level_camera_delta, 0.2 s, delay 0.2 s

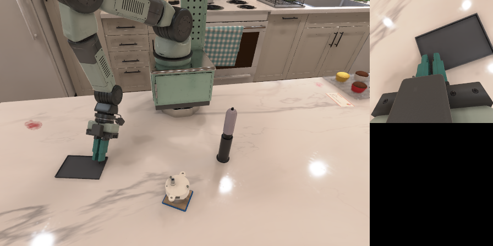R -289 567 495, -14 77 -63, -97 0 22, 11. Camera 596, 1 63 77, 100 -2 0

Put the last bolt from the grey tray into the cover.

R500508500500501500500
